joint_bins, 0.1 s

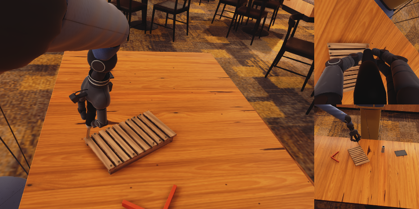R joints 87 44 -114 121 -58 -3 43, 547 -137 155, -16 23 -96, -48 83 28, 17, tips 0 -20 175, 15 22 178, -15 17 176. Torso joints 855. Base. Camera 592 -812 708, 20 79 -58, 98 -18 10

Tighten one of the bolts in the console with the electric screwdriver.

128 128 128 128 128 128 128 4 128 128 128 128 128 128 128 128 128 128 128 128 128
